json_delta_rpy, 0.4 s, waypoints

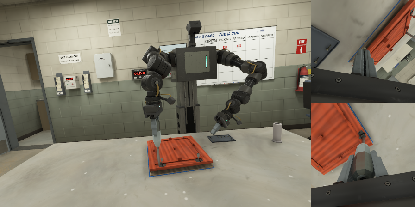R 649 -480 206, 0 0 -100, 89 -46 0, 34. L 487 -100 77, 9 -74 -67, 39 -59 70, 2. Base. Camera 1255 -586 428, -97 18 -16, 20 98 -9

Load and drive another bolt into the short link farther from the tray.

{"right": {"position": {"x": -0.1, "y": 0.2, "z": -3.9}, "rotation": {"roll": 0.0, "pitch": -0.2, "yaw": 0.2}, "grip": 0.22}, "left": {"position": {"x": 8.4, "y": -19.7, "z": 7.8}, "rotation": {"roll": -1.7, "pitch": -39.1, "yaw": -25.2}, "grip": 0.03}}
